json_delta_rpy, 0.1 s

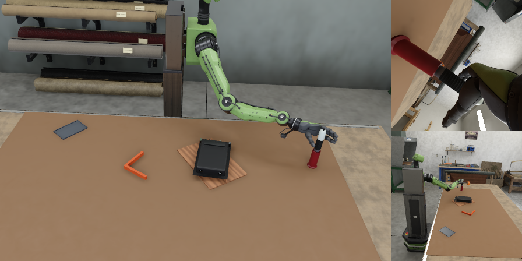R 617 -700 929, 37 -93 -5, 93 37 -3, 96, tips 15 -12 123, 21 106 124, 4 106 125, -12 107 122. Base. Camera -3 -2008 1953, 2 80 -60, 100 1 4

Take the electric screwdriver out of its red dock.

{"arm": {"position": {"x": 1.5, "y": -7.6, "z": 0.0}, "rotation": {"roll": 0.0, "pitch": 0.0, "yaw": -0.9}}}
